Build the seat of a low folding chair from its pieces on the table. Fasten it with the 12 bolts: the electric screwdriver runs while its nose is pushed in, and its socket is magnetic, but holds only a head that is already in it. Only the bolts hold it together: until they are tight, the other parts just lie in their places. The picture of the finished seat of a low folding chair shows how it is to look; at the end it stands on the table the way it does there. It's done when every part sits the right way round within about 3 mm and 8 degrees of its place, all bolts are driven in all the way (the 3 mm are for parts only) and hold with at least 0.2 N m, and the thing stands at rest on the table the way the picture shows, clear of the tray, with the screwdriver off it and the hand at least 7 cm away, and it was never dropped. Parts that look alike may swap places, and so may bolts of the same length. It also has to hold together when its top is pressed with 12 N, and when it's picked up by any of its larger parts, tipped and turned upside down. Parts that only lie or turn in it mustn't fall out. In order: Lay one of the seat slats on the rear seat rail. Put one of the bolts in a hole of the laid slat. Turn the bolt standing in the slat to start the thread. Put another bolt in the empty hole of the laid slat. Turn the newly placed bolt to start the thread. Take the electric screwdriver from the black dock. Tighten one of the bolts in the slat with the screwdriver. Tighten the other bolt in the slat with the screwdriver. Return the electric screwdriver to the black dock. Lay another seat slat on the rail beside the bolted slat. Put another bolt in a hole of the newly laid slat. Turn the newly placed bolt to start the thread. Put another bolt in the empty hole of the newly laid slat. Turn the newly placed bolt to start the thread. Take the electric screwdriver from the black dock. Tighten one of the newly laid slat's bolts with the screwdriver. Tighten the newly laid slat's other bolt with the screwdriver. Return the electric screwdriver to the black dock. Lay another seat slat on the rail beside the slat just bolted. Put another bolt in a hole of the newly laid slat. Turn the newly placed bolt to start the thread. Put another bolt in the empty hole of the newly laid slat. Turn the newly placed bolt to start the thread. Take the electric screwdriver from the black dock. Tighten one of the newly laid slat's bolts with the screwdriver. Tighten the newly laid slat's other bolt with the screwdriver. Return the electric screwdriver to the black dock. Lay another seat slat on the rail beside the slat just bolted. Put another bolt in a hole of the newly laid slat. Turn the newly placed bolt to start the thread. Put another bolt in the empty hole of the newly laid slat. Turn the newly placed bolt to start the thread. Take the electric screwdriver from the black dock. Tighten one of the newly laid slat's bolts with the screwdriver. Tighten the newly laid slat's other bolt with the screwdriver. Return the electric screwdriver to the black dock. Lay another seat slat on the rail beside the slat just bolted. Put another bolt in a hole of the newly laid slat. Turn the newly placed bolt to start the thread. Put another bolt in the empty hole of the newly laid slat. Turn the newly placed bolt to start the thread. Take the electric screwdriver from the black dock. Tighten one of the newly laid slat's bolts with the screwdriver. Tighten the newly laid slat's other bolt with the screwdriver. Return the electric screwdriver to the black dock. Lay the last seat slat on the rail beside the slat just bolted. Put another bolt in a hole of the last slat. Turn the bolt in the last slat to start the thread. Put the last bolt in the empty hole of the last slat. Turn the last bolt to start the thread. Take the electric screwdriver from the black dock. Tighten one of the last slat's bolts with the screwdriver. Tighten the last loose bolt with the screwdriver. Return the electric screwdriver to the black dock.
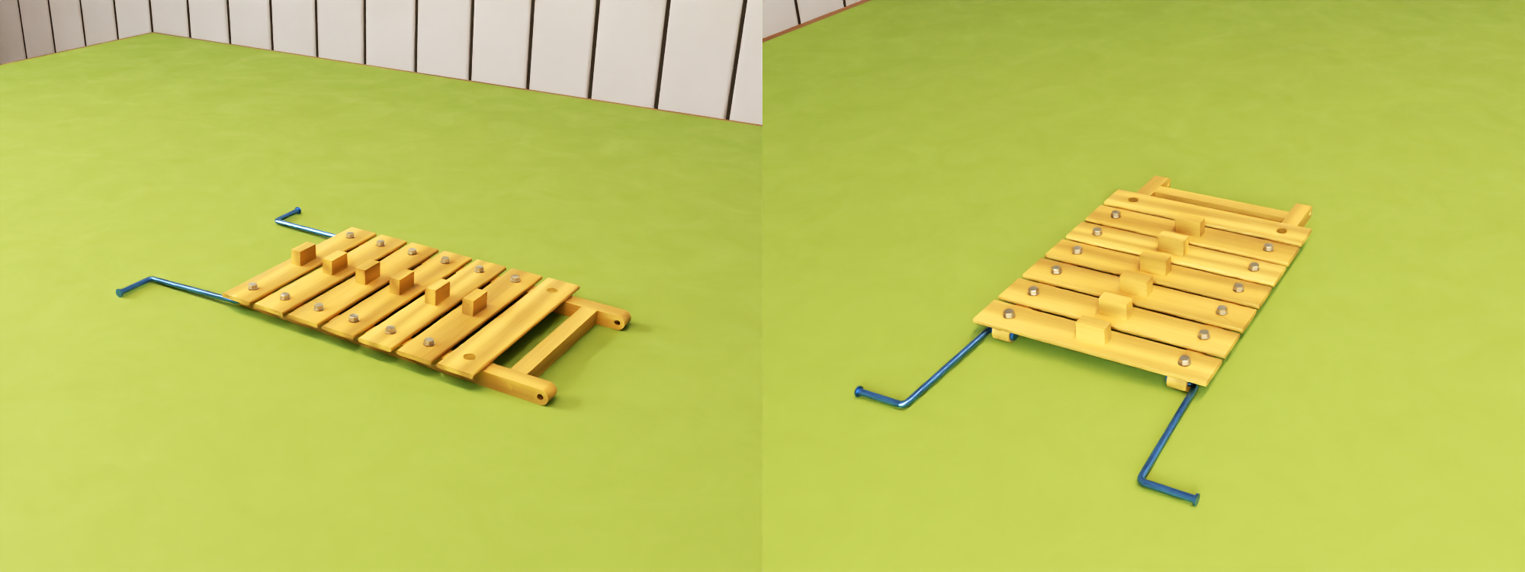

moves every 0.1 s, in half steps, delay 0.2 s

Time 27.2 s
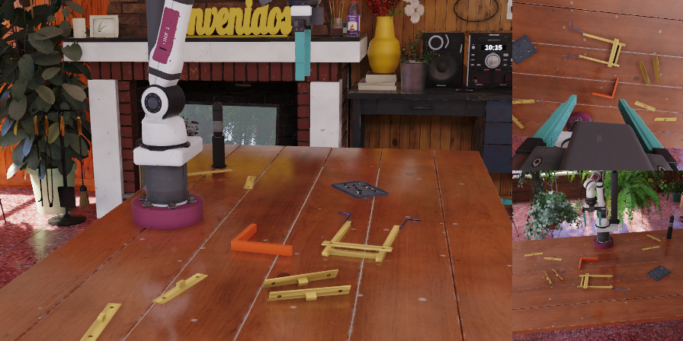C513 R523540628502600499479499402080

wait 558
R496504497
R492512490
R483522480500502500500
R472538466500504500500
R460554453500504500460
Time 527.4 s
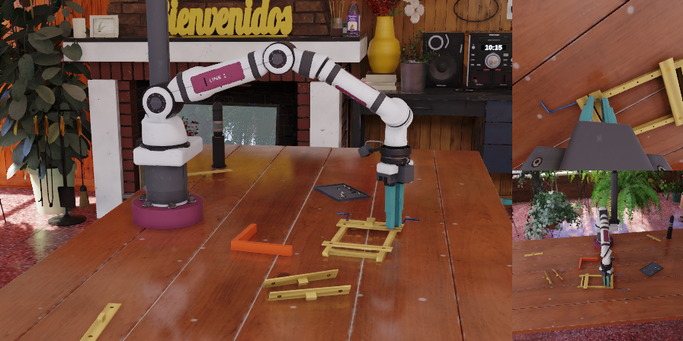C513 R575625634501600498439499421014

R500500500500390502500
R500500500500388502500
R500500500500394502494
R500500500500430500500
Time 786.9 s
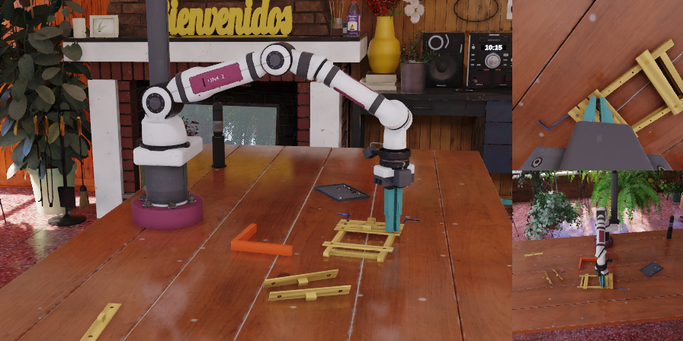C513 R573625628500600498403500476006

R500502500500614502500
R500502500500612500500
R500502500500612500500
R500502500500612500500
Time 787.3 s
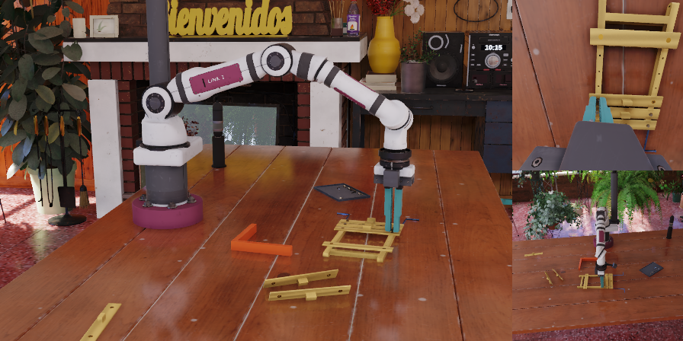C513 R574625628498600499411499547006

R500502500500612500500
R500502502500612500500
R500502502500612500500
R500502502500602500508
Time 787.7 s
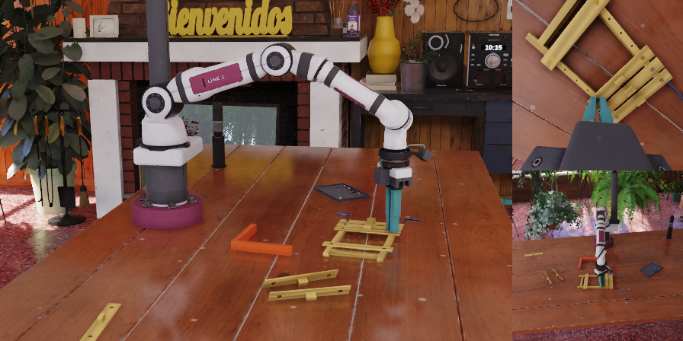C513 R575625627498600501485499599006

R500502502500562500500
hold
hold
R500500500500488500500
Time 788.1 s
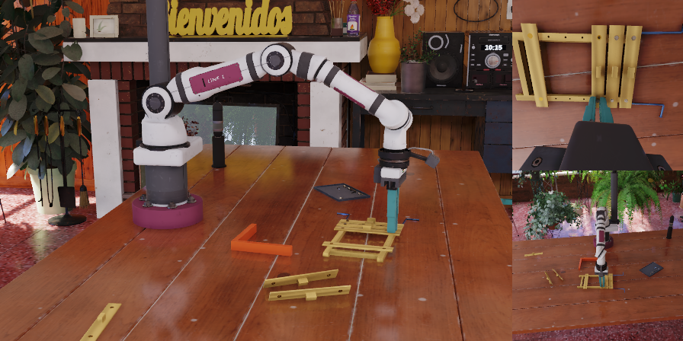C513 R575625627499600502543499590014

R500498500500450500500
R500498500500410500500
R500498500500392500500
R500498498500388500500
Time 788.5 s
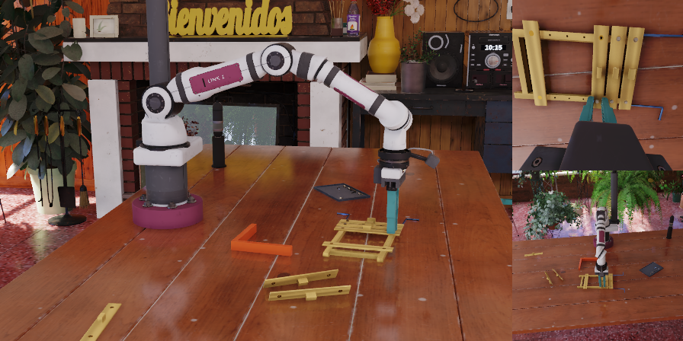C513 R575625627498600502528499596014

R500500498500388500500
R500500500502390500500
R500500502502390500500
R500500500500390500500
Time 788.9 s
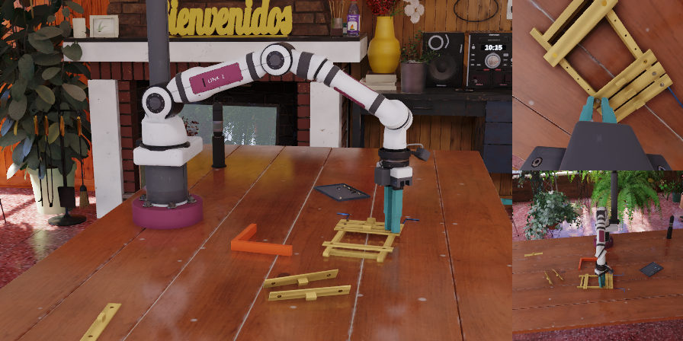C513 R574625628498600500441499581014

R500500500500390500500
R500500500500388500500
R500500500500388500500
R500500500500390500500
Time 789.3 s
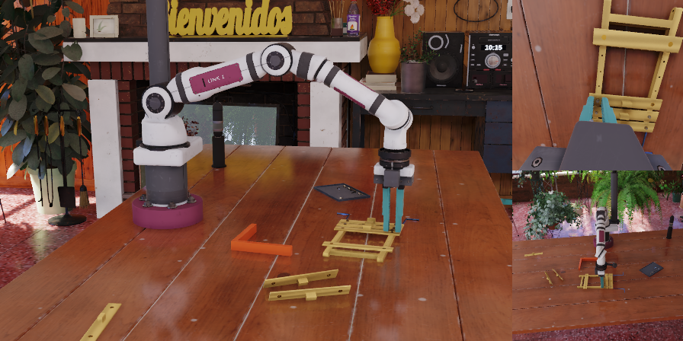C513 R573625628499600499401499512014

R500500500500390500500
R500500500500390500500
R500500500500390500500
R500500500500388500500
